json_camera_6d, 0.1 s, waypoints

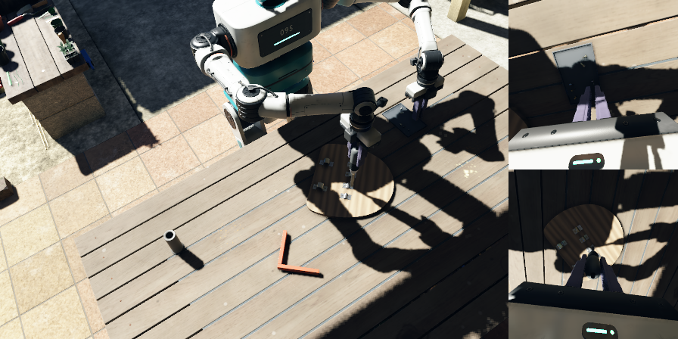R 325 -37 1336, 12 56 82, 51 67 -54, 31. L 619 -206 1587, 13 60 79, 89 -43 18, 10. Base. Camera 1287, -12 -57 -81
{"right": {"position": [0.325, -0.037, 1.336], "rotation": [0.854, -0.478, 0.204, 0.506, 0.673, -0.540], "gripper": 0.031}, "left": {"position": [0.619, -0.206, 1.587], "rotation": [-0.445, -0.678, 0.585, 0.886, -0.429, 0.176], "gripper": 0.010}, "base": [0.000, 0.000, 0.000]}

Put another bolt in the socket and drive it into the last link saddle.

{"right": {"position": [0.323, -0.036, 1.334], "rotation": [0.854, -0.479, 0.203, 0.505, 0.673, -0.540], "gripper": 0.022}, "left": {"position": [0.619, -0.206, 1.587], "rotation": [-0.445, -0.679, 0.584, 0.886, -0.428, 0.178], "gripper": 0.010}, "base": [0.000, 0.000, 0.000]}
